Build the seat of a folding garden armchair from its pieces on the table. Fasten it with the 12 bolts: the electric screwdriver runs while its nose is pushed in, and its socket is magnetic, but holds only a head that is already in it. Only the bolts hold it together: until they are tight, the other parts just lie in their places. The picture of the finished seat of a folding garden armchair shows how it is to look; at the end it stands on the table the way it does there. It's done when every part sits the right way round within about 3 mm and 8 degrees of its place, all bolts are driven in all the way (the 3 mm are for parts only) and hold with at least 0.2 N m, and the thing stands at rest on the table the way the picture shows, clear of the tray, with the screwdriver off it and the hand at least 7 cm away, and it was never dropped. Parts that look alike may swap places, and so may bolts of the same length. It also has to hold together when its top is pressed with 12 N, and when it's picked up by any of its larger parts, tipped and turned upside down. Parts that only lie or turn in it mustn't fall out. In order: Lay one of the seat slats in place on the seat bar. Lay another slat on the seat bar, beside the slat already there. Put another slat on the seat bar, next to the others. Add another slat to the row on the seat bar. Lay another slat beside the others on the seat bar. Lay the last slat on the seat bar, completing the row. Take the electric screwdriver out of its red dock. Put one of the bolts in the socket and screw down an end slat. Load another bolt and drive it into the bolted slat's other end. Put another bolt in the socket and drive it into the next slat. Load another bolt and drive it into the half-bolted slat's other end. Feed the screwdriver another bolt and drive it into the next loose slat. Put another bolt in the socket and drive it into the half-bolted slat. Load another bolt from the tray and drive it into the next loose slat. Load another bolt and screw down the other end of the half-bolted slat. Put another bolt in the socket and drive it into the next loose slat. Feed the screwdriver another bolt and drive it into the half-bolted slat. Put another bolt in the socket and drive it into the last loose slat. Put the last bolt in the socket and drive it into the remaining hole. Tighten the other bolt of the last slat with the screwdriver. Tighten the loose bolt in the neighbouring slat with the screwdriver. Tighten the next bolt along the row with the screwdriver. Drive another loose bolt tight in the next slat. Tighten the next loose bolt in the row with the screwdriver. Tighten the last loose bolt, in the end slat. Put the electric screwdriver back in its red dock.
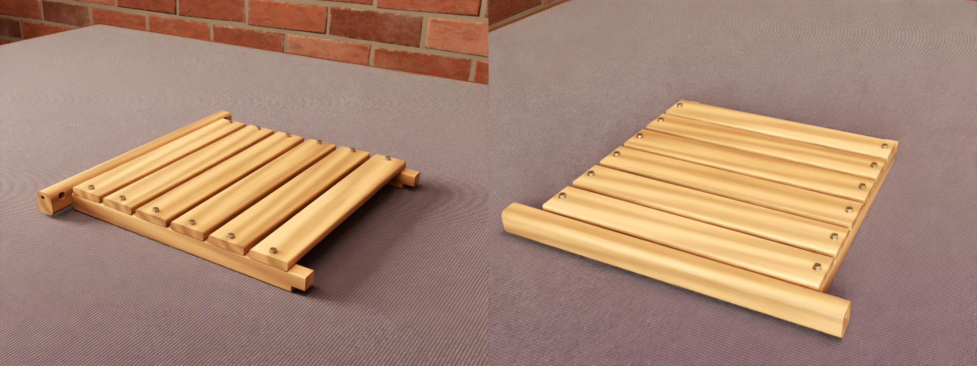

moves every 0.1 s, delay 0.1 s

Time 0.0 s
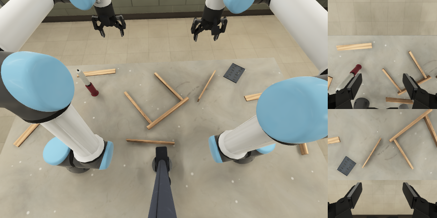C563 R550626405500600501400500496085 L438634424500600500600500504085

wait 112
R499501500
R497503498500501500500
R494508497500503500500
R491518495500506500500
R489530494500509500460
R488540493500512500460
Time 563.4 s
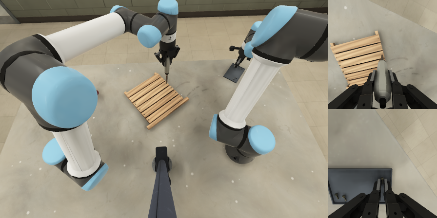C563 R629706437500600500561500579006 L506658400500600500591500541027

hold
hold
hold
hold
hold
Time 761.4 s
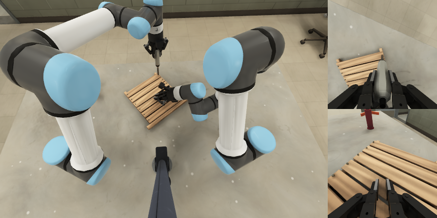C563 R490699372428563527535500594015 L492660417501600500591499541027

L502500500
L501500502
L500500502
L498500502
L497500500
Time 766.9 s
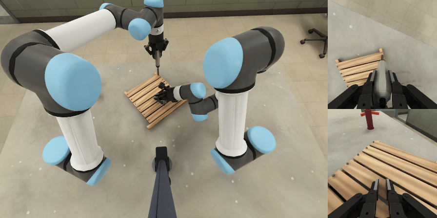C563 R490699372428563527535500594015 L492661417501600500591499541027

hold
hold
L500503500
hold
hold
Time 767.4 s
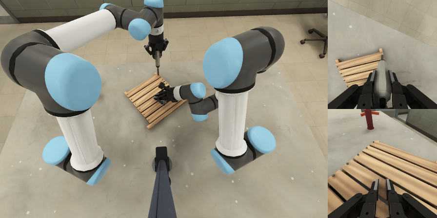C563 R490699372428563527535500594015 L492662417501600500591499541027

L500503500
hold
hold
L500503500
L500504500
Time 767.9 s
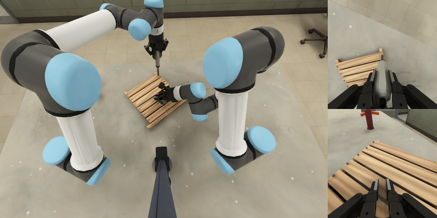C563 R490699372428563527535500594015 L492662417501600500591499541027

hold
hold
hold
hold
hold
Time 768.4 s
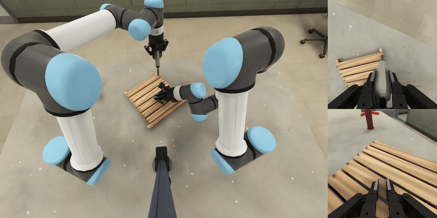C563 R490699372428563527535500594015 L492662417501600500591499541027

hold
hold
L500503500
hold
hold
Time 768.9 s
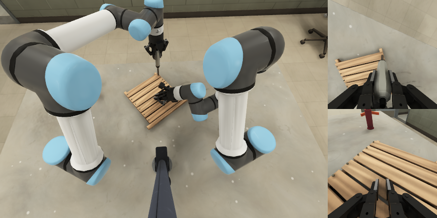C563 R490699372428563527535500594015 L492662417501600500591499541027

L500504500
hold
hold
hold
L500504500
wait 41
L500502500
L500499501
L500495501
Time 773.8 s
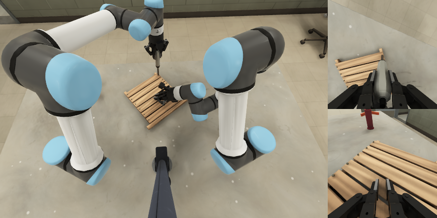C563 R490699372428563527535500594015 L492662417501600500591499541027

L499491500
L497484497
L493479494
L485481488
L477483481
